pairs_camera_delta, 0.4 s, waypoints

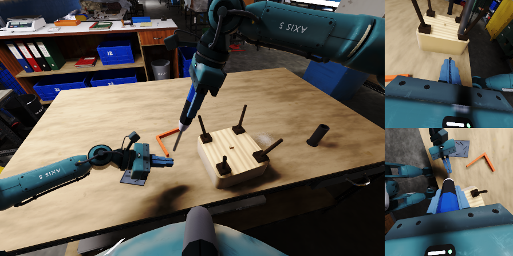R -4 -50 409, -32 74 59, -14 -66 74, 31. L -79 119 549, 89 16 43, 23 66 -71, 2. Base. Head 2 43. Camera 576, 0 -73 -68

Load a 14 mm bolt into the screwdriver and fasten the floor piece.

R: position x=+0 y=+26 z=+24 rotation rx=+0.0 ry=-0.1 rz=+0.1 grip=-31 | L: position x=+0 y=+0 z=+0 grip=+2 | base forward=+0 left=+0 turn_left=+0.0 | head pan=+0.2 tilt=+0.0
